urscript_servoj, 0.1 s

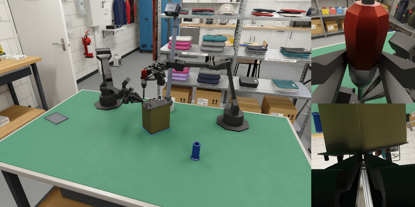R joints 36 1 124 93 57 61, 291 -93 956, -11 96 -28, -99 -9 6, 2. L joints 83 18 72 -72 54 -99, 286 -76 1098, 83 -49 -26, -50 -86 2, 33. Camera 1341 318 1507, -85 -26 -45, -29 96 0
servoj([0.6268, 0.0234, 2.1647, 1.6300, 0.9917, 1.0693]) # right
rq_move(248) # right
servoj([1.4446, 0.3184, 1.2640, -1.2500, 0.9361, -1.7343]) # left
rq_move(129) # left

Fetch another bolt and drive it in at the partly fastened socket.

rq_move(255) # right
servoj([1.4444, 0.3132, 1.2864, -1.2695, 0.9250, -1.7075]) # left
rq_move(168) # left
